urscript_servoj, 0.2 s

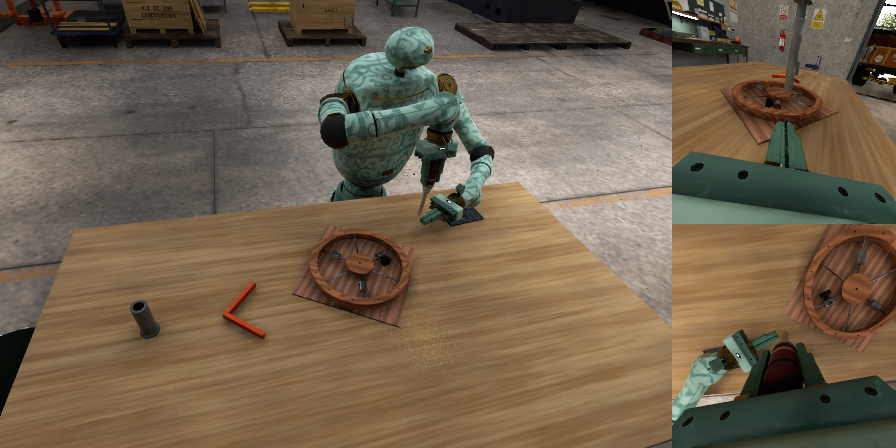R joints 121 35 -84 103 -124 125 35, 509 -143 1027, 11 -2 -99, -16 -99 0, 35. L joints 59 23 -68 91 -70 34 -84, 503 -104 842, 5 -99 -15, -100 -4 -8, 2. Torso joints 210. Base. Camera 1128 -873 1631, -62 41 -66, 50 86 6
servoj([2.1065, 0.6044, -1.4651, 1.8056, -2.1556, 2.1902, 0.6101]) # right
rq_move(175) # right
servoj([1.0383, 0.4012, -1.1875, 1.5940, -1.2257, 0.5884, -1.4599]) # left
rq_move(251) # left
set_torso([0.210])
set_base([0.000, 0.000, 0.0000])

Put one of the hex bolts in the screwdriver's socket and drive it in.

servoj([2.0740, 0.5735, -1.4586, 1.8180, -2.1683, 2.1713, 0.6613]) # right
rq_move(198) # right
servoj([0.9823, 0.3709, -1.1436, 1.5771, -1.1778, 0.5789, -1.4739]) # left
rq_move(255) # left
